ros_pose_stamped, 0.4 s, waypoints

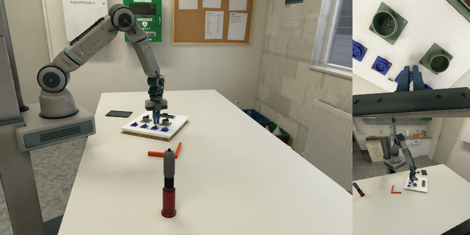R 517 -100 59, 0 0 -100, 94 -34 0, 6. Base. Camera -253 -1186 569, 60 72 -34, 77 -64 2
pose: {position: {x: 0.5167, y: -0.1005, z: 0.0586}, orientation: {x: -0.819, y: -0.573, z: -0.002, w: 0.001}}
gripper: {position: 0.0062}
base: {forward: 0.0000, left: 0.0000, turn_left: 0.000}

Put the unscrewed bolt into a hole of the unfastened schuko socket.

pose: {position: {x: 0.5140, y: -0.0949, z: 0.0625}, orientation: {x: -0.666, y: -0.746, z: -0.001, w: 0.001}}
gripper: {position: 0.0065}
